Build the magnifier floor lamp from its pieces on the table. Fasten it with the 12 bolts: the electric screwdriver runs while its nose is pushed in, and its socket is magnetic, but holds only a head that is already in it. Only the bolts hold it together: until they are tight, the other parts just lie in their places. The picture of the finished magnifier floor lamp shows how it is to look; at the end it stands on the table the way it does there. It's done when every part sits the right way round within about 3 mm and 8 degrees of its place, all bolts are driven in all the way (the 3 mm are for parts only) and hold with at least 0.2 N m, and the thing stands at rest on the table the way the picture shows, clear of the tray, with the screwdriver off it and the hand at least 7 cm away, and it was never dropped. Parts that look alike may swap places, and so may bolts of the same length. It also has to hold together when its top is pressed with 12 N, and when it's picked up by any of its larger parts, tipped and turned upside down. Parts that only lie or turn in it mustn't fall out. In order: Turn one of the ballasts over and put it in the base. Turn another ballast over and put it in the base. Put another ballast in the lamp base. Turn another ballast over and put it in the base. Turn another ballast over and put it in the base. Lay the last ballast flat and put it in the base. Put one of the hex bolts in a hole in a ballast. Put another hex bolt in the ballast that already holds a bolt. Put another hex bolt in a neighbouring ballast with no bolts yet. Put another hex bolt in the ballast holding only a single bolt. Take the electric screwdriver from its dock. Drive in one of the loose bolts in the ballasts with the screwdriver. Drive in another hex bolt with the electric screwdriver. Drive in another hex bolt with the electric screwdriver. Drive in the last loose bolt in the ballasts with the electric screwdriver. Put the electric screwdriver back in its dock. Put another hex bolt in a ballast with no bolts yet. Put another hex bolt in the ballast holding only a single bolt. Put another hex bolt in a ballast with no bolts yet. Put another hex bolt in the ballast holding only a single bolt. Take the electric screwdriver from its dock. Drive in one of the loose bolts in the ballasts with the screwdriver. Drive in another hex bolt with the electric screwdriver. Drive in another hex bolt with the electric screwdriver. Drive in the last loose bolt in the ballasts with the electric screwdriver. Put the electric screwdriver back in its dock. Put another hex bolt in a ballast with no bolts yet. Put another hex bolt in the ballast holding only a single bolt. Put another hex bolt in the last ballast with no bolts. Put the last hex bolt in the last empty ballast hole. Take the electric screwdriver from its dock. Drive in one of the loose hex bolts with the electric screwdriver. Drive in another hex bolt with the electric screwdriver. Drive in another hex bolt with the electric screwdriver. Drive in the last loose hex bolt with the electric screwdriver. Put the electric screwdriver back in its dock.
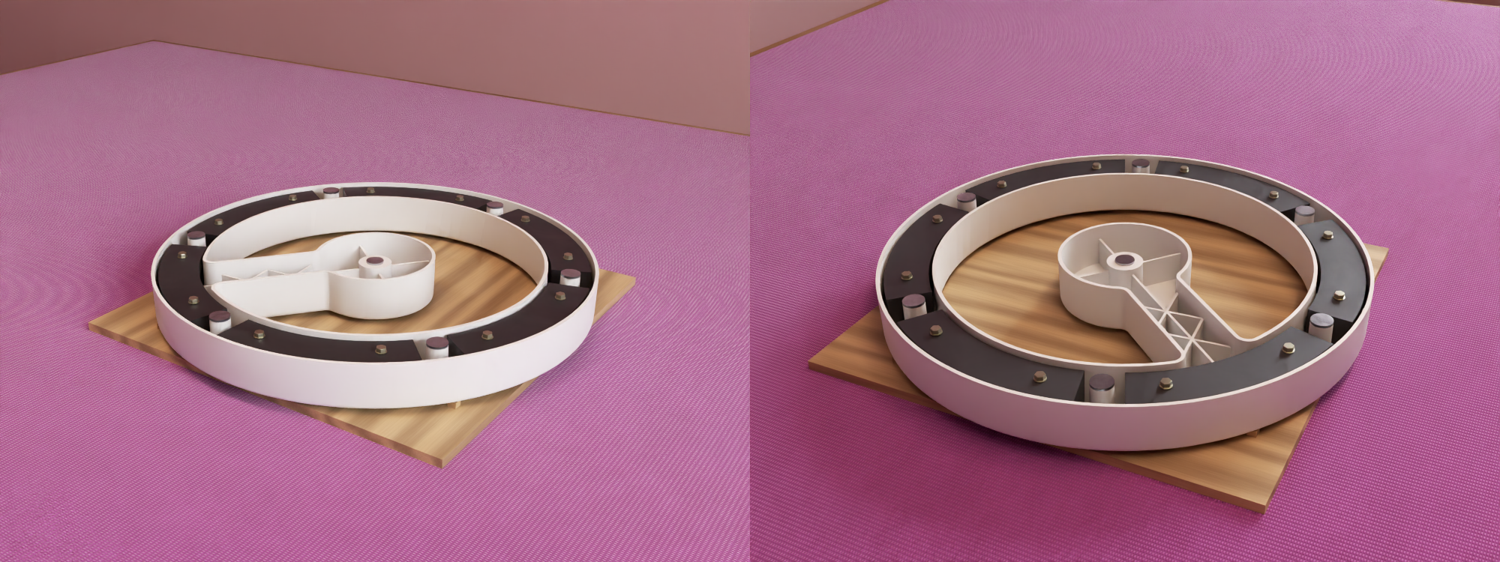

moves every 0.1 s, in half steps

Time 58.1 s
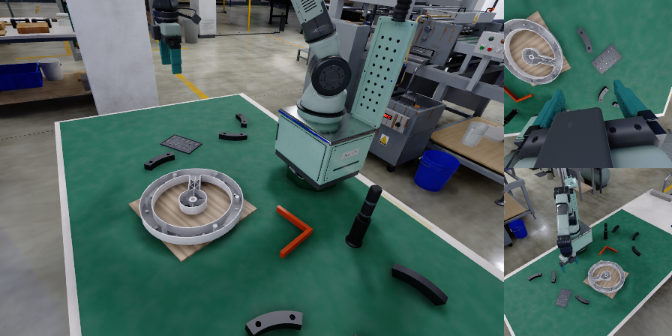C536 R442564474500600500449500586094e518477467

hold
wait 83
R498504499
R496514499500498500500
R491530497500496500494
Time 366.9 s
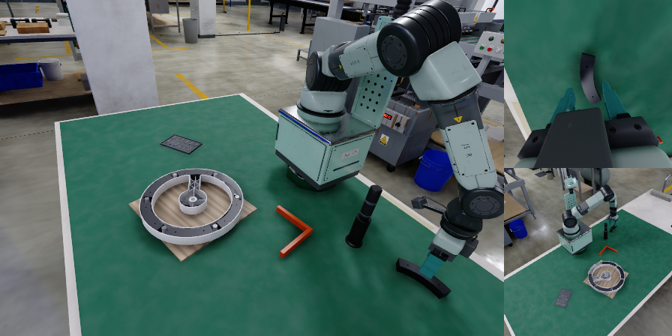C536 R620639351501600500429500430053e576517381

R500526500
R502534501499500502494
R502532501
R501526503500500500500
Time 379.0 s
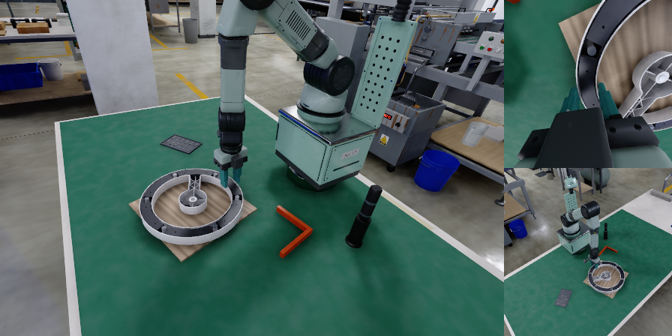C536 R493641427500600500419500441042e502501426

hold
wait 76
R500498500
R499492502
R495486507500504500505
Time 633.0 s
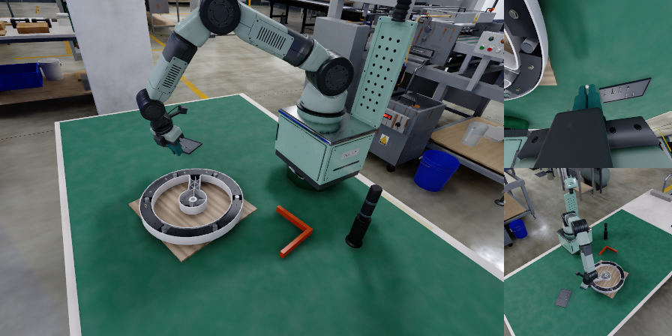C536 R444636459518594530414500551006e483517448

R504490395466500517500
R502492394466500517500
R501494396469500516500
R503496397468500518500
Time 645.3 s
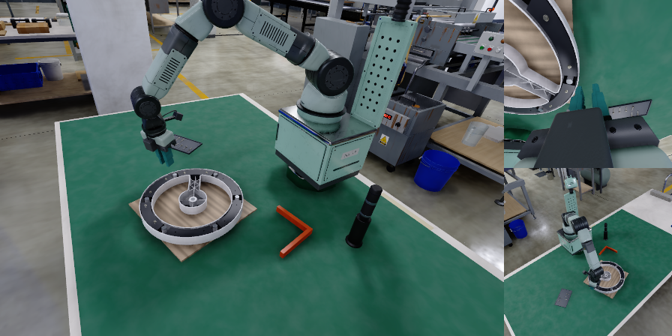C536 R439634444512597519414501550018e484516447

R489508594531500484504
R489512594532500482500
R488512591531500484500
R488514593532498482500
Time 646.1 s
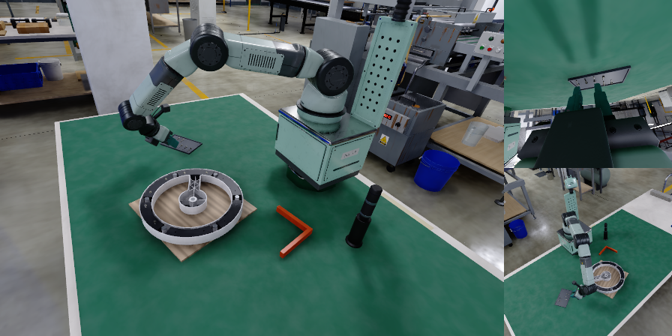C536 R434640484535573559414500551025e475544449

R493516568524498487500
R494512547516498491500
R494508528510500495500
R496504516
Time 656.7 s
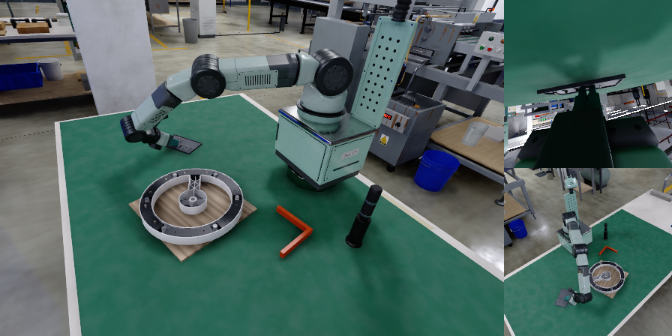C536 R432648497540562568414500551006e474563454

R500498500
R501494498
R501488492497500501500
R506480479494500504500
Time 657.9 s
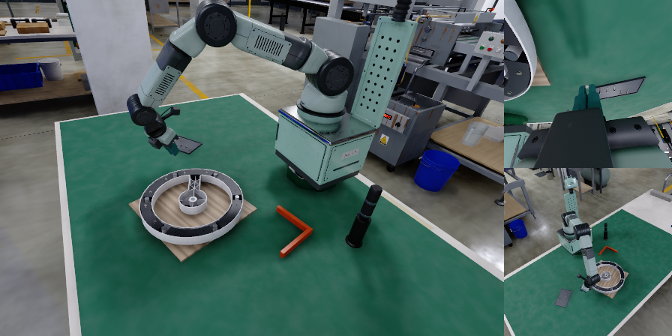C536 R441637461523590538414500551006e481525445

R524486398469500516500
R525488394469500516500
R524490398469500516500
R525490394466500517500
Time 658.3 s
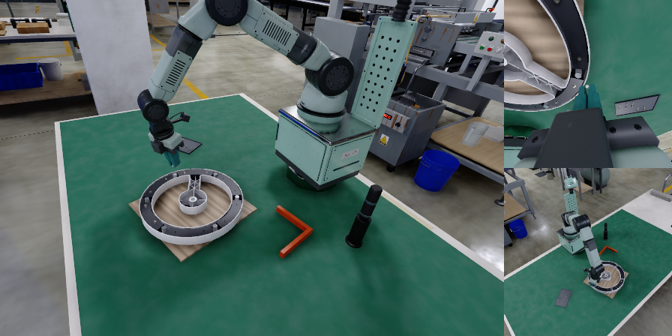C536 R446634439510598517414500551006e486513444

R525494396466500517500
R525496396468500518500
R525498396468500518500
R525498396468500518500
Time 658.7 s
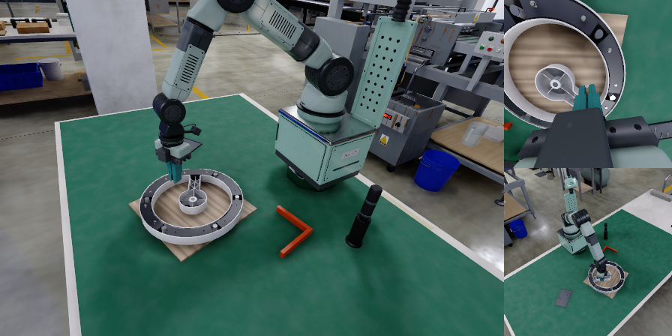C536 R451634416497600493414501551006e490507444

R525498396468500518500
R525500396468500518500
R525502396469500516500
R525506394468500518500
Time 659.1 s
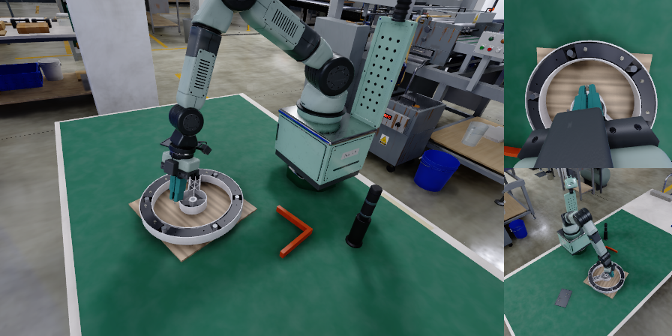C536 R457634393484594470414501550006e491506441

R523506402469500516500
R520506416474500514500
R514506437479500511500
R511506457487498508500
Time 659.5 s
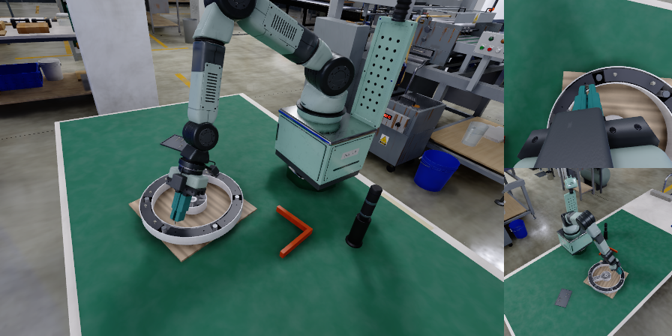C536 R461635377475585454414502550006e490511437

R504504476492500504500
hold
R501500498499500502500
hold
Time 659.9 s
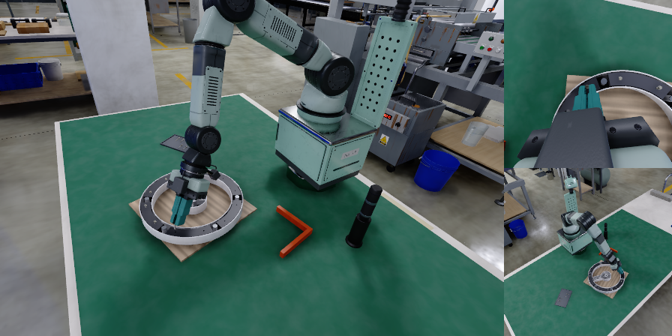C536 R461635375474584452413501550006e489512436

R500500500
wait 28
R500502500
R500504500
R500508500
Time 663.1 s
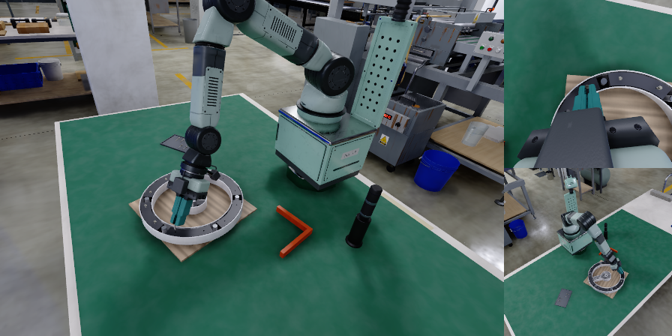C536 R461636375474584453413501550006e489513435

R499510502
R499510502
R500510500
R500508500
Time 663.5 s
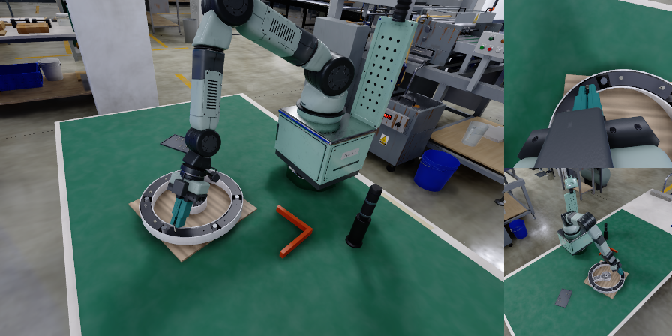C536 R461638375474584453413501550006e488514435

R500506500
R500504500
R500504500
R500504500
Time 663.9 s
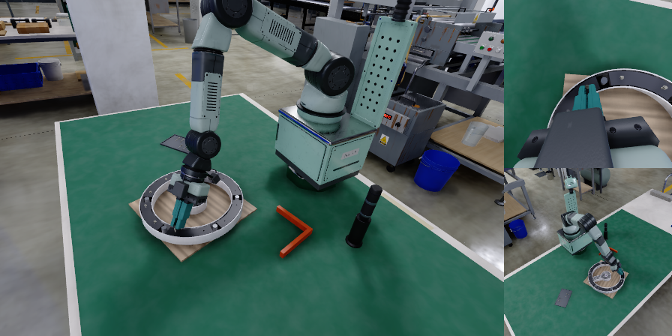C536 R461639375474584453413501550006e488515435

R500504500
hold
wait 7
R500500500500500500515
R500500500500500500505
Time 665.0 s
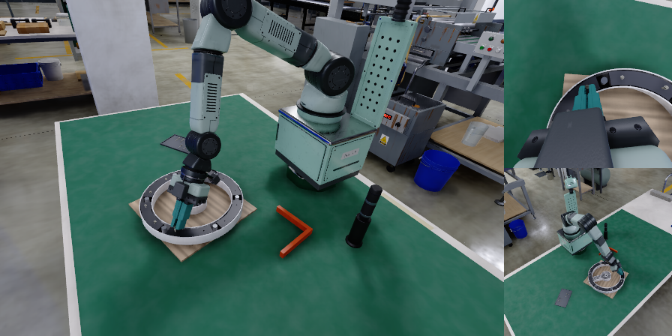C536 R461639375474584453413501550006e488516435

hold
hold
hold
hold
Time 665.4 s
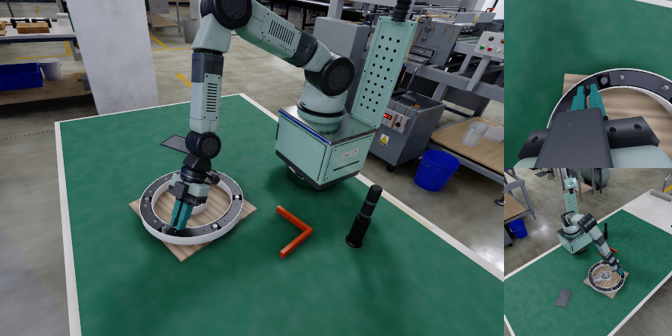C536 R461639375474584453413501550011e488516435

hold
hold
hold
hold
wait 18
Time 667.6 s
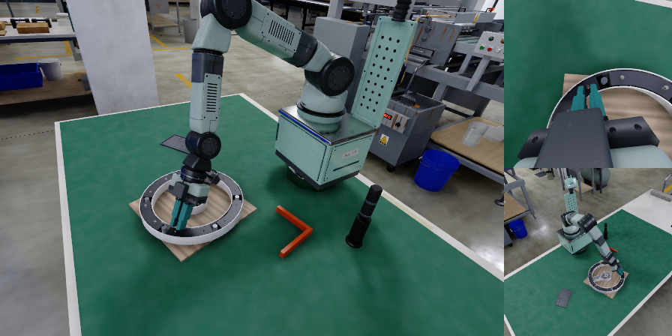C536 R461639375474584453413501550011e488516435

R499496502
R498492506501502498500
R495488513503508497500
R494486523505514498504
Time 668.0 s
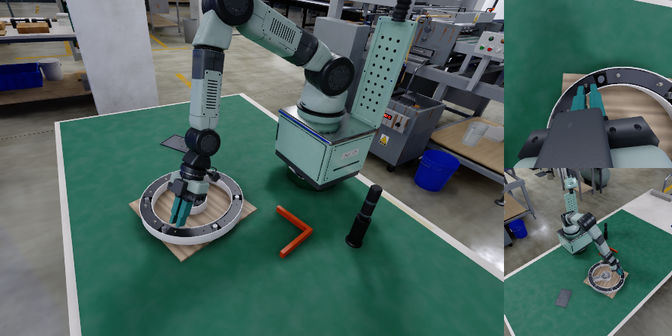C536 R460637377473585455415502553011e489514435

R492486535508520495500
R490490545512526491500
R489492554512532490500
R490494556512534490500
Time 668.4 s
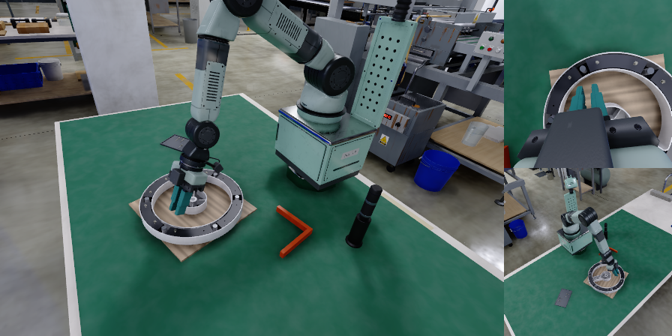C536 R458635387471590467428502569015e493508432

R490496558512534490500
R490496558510532489500
R490498556509532486500
R490496556509534486500
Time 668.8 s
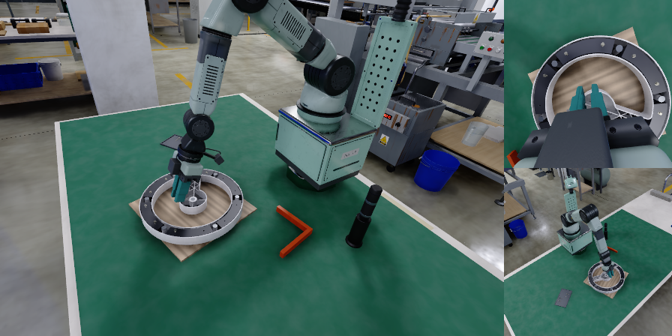C536 R456635399473594481447502585015e497504430

R490496556509534486500
R492496559508534484500
R492498559508532484500
R490498558507532486500
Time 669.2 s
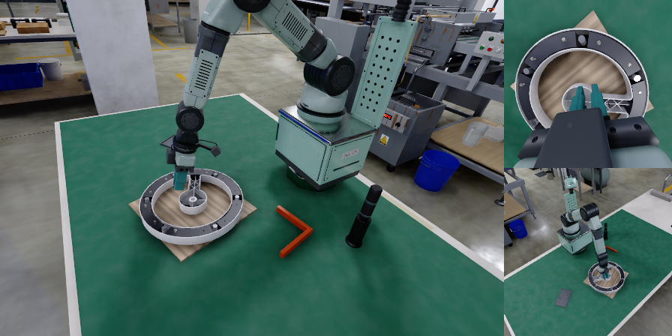C536 R454634412481598492470501595015e499503428

R491500554505532485500
R492500557504534484504
R493500555502534484500
R492500552502532484500
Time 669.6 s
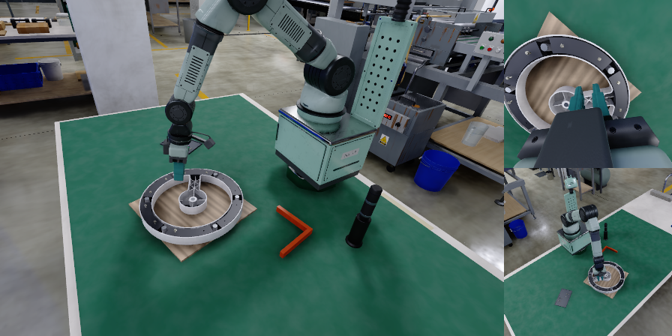C536 R453634424491600498494502600019e497504430

R492500552502532484500
R493500555500534483500
R493500555498534482500
R492502552497534484500
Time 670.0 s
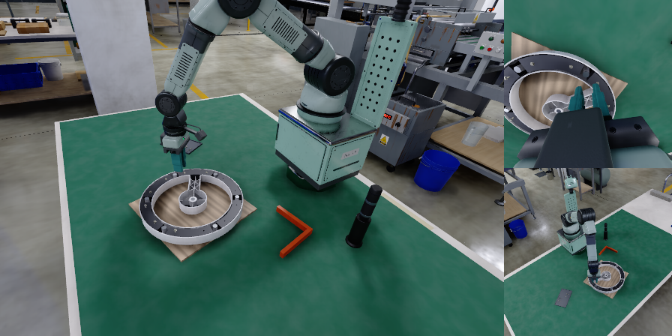C536 R451634435503600498519501598019e494506435

R492502550497532484500
R494502553497534484500
R492500552495534485500
R491502550493532485500
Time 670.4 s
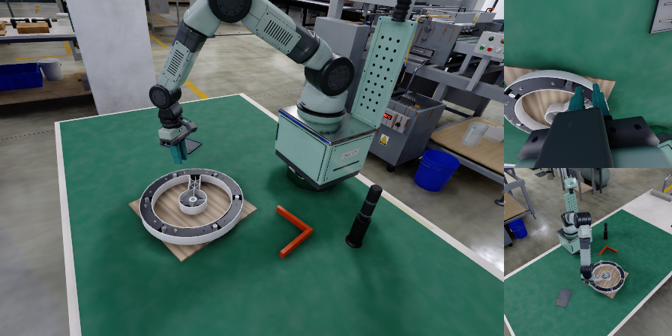C536 R449634446513599493543501590019e489509442

R492502550493532485500
R492502550492534487504
R492504550490534488500
R489504547490532488500
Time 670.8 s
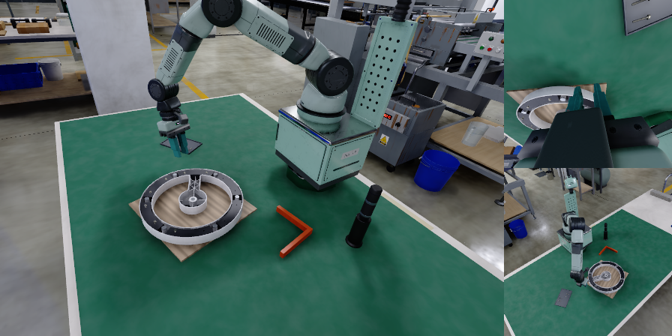C536 R448635457520596482564501577023e485514452

R489504547490532488500
R491504548490532488500
R491504548487532489500
R489506549486534491500
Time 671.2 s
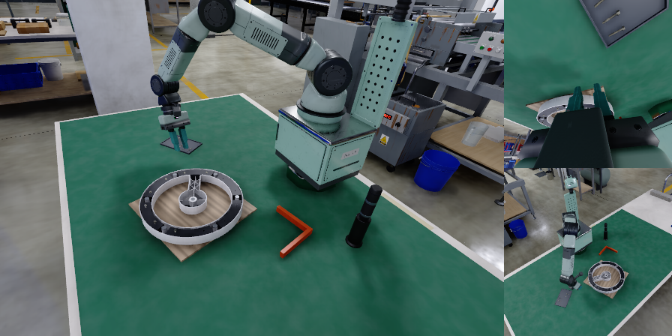C536 R446636467523592468581501559023e481519463

R486506550486534491503
R487506548486532491500
R487506548486534493500
R486506546485534495497
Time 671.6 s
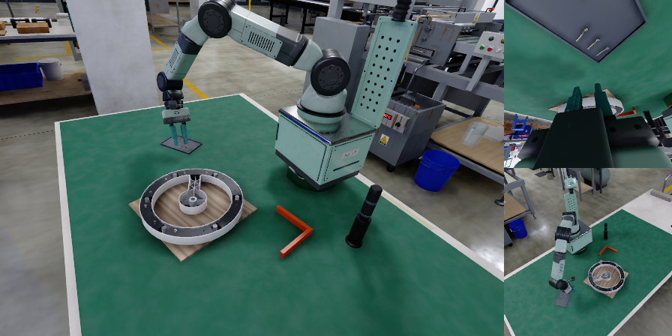C536 R443637478518587454593500537026e480525476

R487508548485534495500
R487506548484532496500
R485506548484532496500
R484508550484534498500
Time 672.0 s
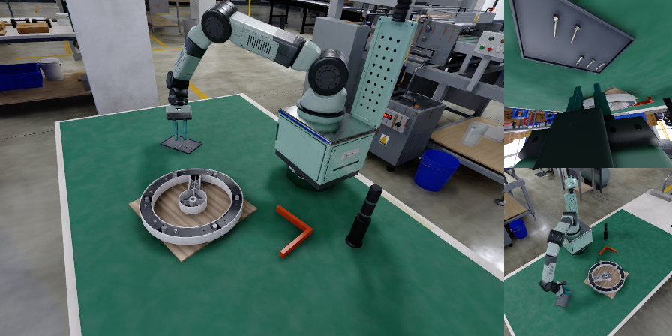C536 R440638488508580441599500513023e481531489

R484510550484534498500
R484508550483534500500
R482508549483532500505
R483508553482534502500
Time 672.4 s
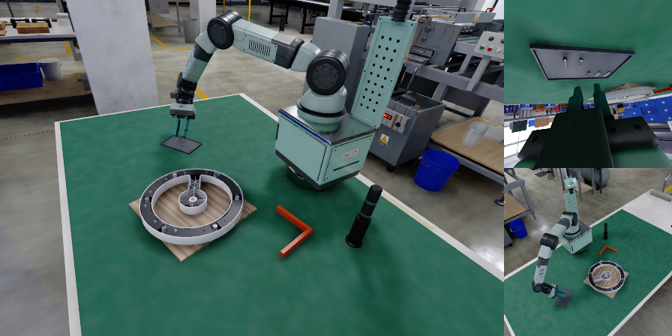C536 R436640499493572431599500489023e484538502

R480508550484532503500
R482510549486532503500
R485510541488528504500
R489508536490524505500
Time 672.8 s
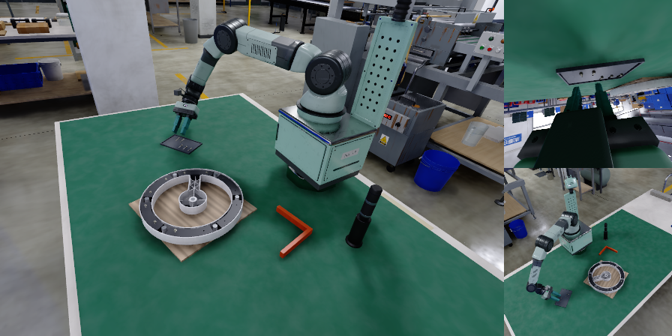C536 R433642508475564428595500467028e488544512

R491506524492516504500
R494504517495510502503
hold
R499500502500502500497
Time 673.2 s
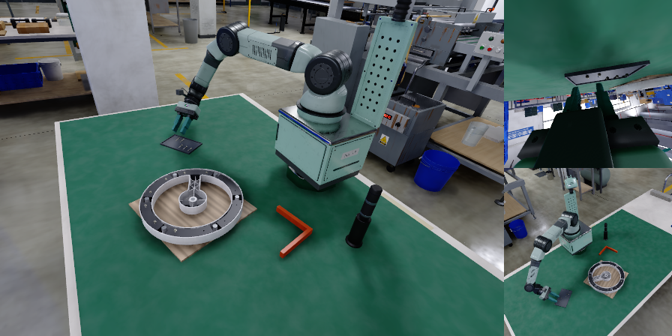C536 R432643512470562427592500461031e490547515

hold
hold
hold
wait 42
R501502498500500500485
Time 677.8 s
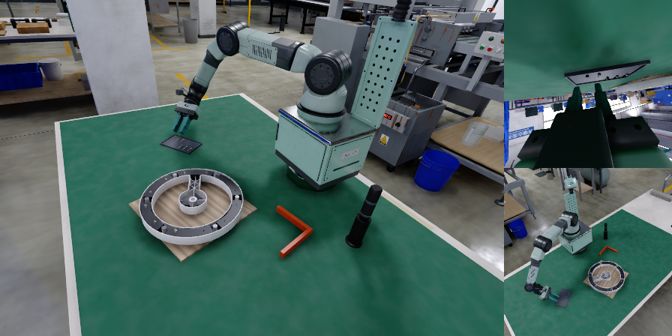C536 R432643511469562428592500461026e490547515

R501506498
R499508496
R499512491
R500514489
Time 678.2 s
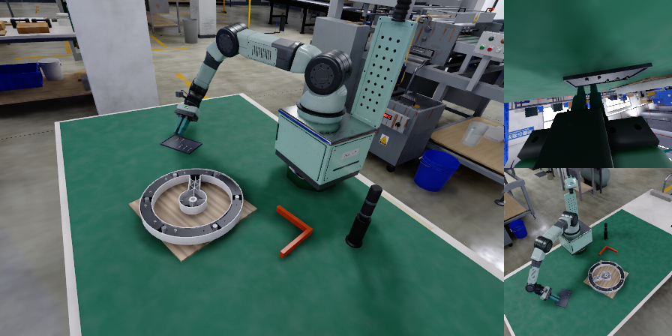C536 R432645510469562427592500461011e490548515

R500514494
R499512497
R500510500
R500508500
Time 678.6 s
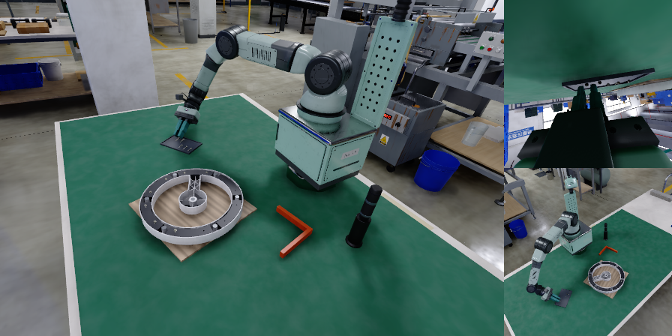C536 R432647509469562428592500461011e489550515

R500508500
hold
hold
R500500500500500500489
hold
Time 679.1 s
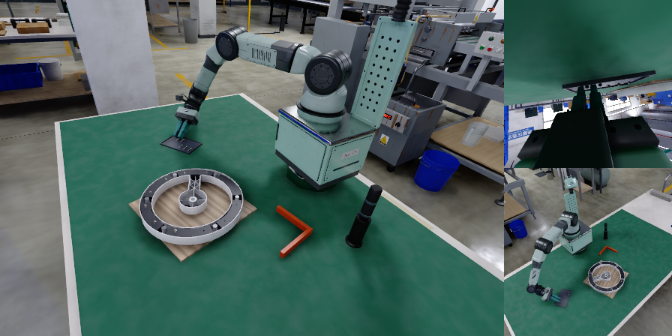C536 R432648509469562427592500461011e489551515

hold
hold
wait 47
R501494498
R505488493503500499500
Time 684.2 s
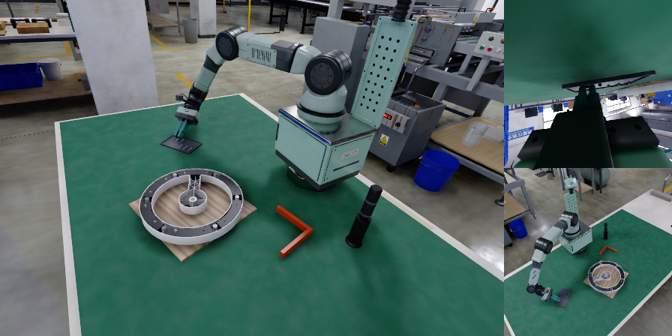C536 R432648509469562427592500461006e489550515

R507482481505500498500
R513478464510498495500
R520474445515496493500e481424446
R525476430520494490500
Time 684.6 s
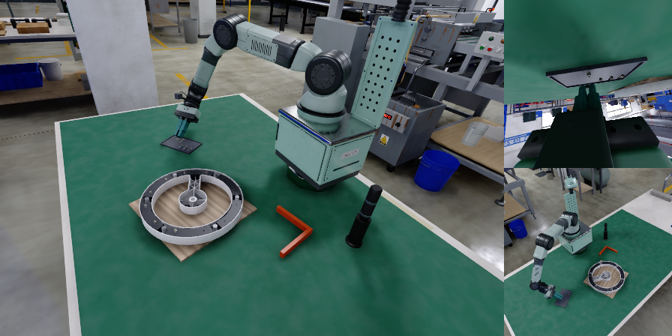C536 R435643502472568432593500462006e487538508

R528480417525492490500
R533482410525492490500
R535484410525492490500
R533486410527492491500
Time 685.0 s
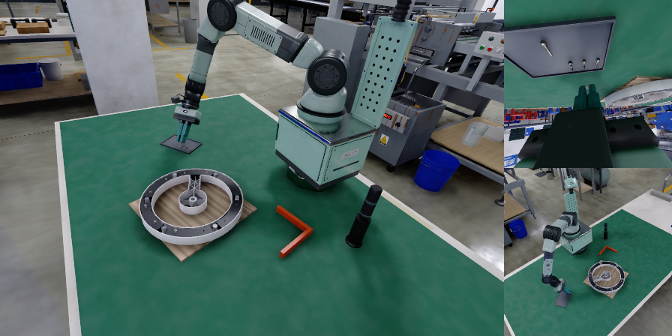C536 R441639484480581444594500467006e485521491

R534486406527492491500
R533488410527494491500
R533488410527494491500
R531488409527494491500
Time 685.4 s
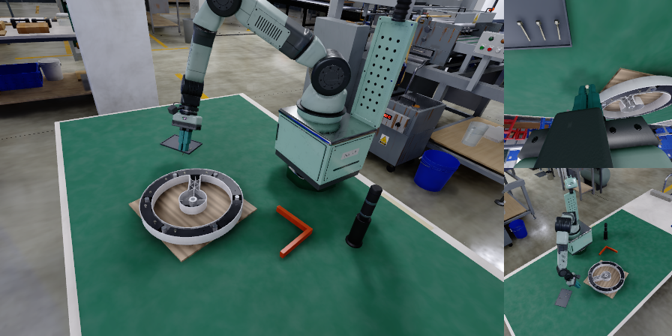C536 R448636464489591461596500472006e486510470

R531490409527492491500
R533492408529492491500
R534494412528494493500
R531494413528494493500
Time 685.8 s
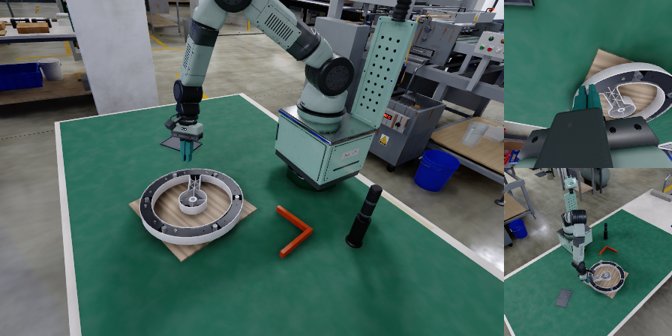C536 R455634445496598479597499476006e492504445

R533496410528492493500
R531496409528492493500
R531498407528494493500
R529498408529494496500
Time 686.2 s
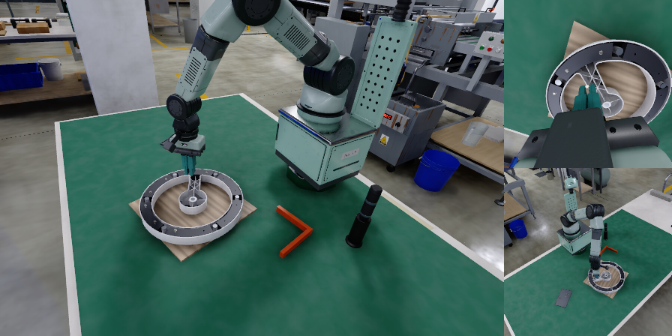C536 R461634425501600500598499481006e505507415

R530500411529494496500
R531500407527494495500
R531502409527494495500
R530502411527492495500
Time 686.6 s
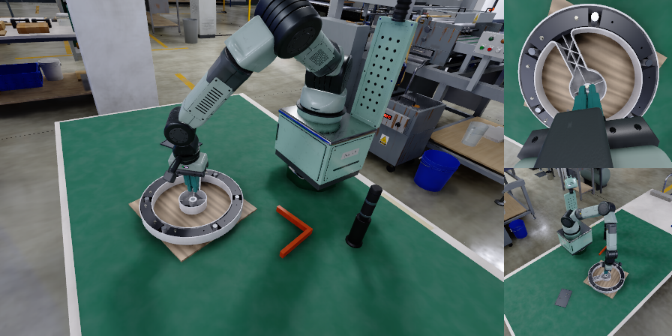C536 R467633406504598521599499486006e522517392

R533504410529492496500
R531506409529494498500
R529506413527494497500
R528508417527494497500
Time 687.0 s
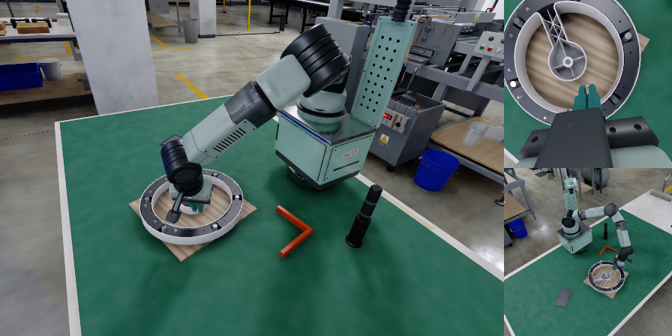C536 R474634387505591541600499491006e534532380

R524508428522494497500
R520506444515496499500
R514504462511498500500
R506504479506498500500
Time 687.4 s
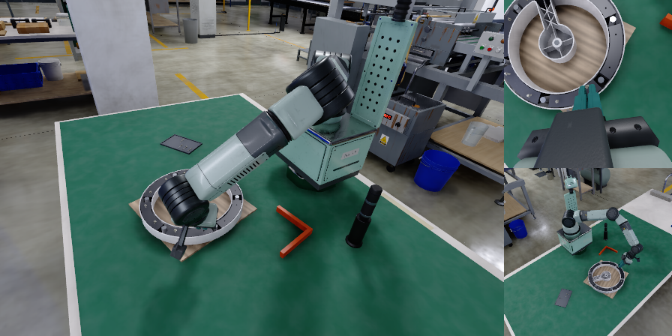C536 R478635374504585553600499494006e537543377

R501502492
hold
hold
hold
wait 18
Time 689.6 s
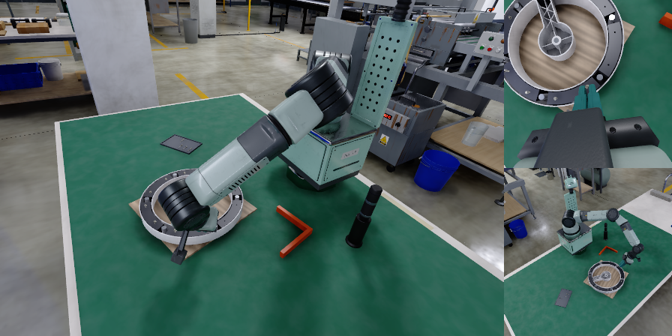C536 R478636373504584554600499494006e537544377

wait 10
R500502500
R500504500
R500506500
R500508500
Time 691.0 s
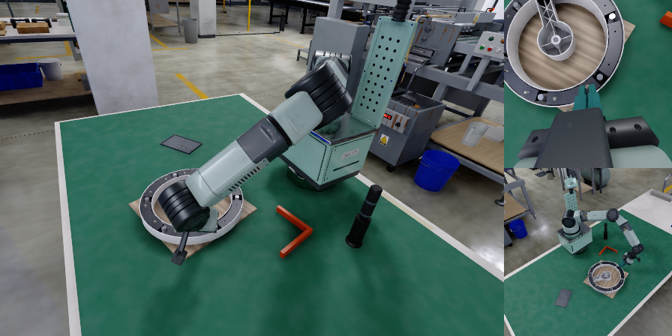C536 R478636373504584554600499494006e537545377

R500508500
R501508498
R501508498
R500506500
